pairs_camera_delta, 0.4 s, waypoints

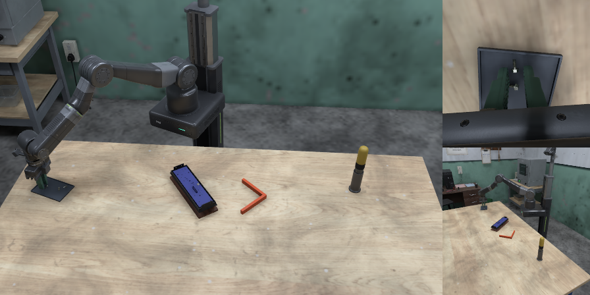R -732 150 1924, -3 76 64, 24 -62 75, 17. Base. Camera 1344, -2 -77 -64

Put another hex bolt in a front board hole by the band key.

position x=+0 y=+0 z=+0 rotation rx=+0.0 ry=-0.1 rz=+0.1 grip=-17 | base forward=+0 left=+0 turn_left=+0.0
